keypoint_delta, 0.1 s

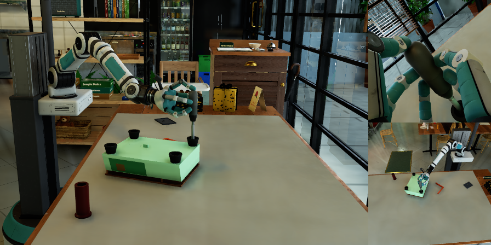R 32 323 1436, 87 3 -49, -7 100 -6, 55, tips 0 -52 145, 20 -6 146, 18 20 144, -22 15 143, -20 -10 145. Base. Camera 573, 0 27 96, 100 -2 0

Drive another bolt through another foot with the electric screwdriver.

R501501500500515499502486501t499527492i456498464m465490481r539496482l544503461 B500500500
